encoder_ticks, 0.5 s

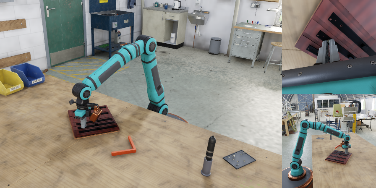R joints 10 14 99 0 65 -116, 768 -127 38, 0 -1 -100, -96 -28 0, 6. Base. Camera 1670 808 858, -77 -47 -43, -54 84 5
2162,2212,3178,2045,2788,724,6,0,0,2048

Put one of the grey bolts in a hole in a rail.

2163,2209,3183,2038,2784,264,6,0,0,2048
